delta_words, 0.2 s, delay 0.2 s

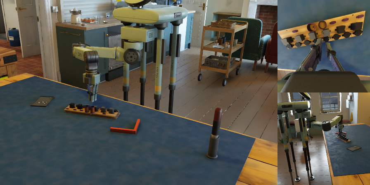R -258 628 1466, -1 100 -4, -90 1 44, 11. Base. Camera 707, 1 37 93, 100 -2 0

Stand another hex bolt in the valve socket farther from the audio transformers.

R left 44 up 17 away 10 cw 28 tipright 1 close 1
